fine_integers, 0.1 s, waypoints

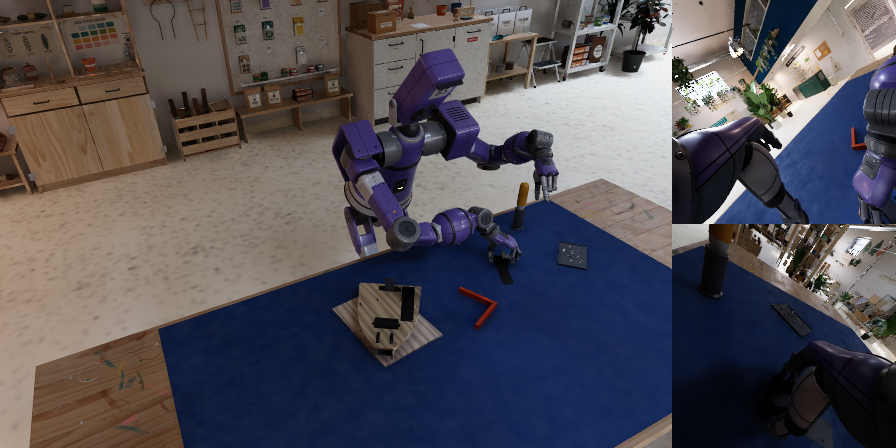R 374 231 22, 0 0 -100, 44 90 0, 56, tips 15 11 124, 24 82 125, 6 82 125, -10 40 66. L 399 341 263, 37 -21 -90, -78 45 -43, 64, tips 15 7 125, 15 -101 125, 6 -44 74, -10 -40 66. Base. Camera 1408 -843 1104, -77 32 -54, 42 91 -5
37376,23111,2173,-7114,-30597,40,5582,1466,1147,12403,2385,8223,12545,632,8236,12512,-998,4024,6575,39864,34098,26272,-14384,24797,-5553,6372,1473,651,12458,1527,-10066,12538,623,-4375,7391,-1039,-4006,6581,0,0,0

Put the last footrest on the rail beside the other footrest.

37388,23076,2257,-7118,-30596,38,3271,1466,2247,12403,2384,6941,12547,631,6949,12514,-997,4030,6577,39857,34104,26272,-14383,24795,-5557,6352,1481,599,12419,1530,-10062,12543,625,-4380,7379,-1040,-3999,6581,6,15,0
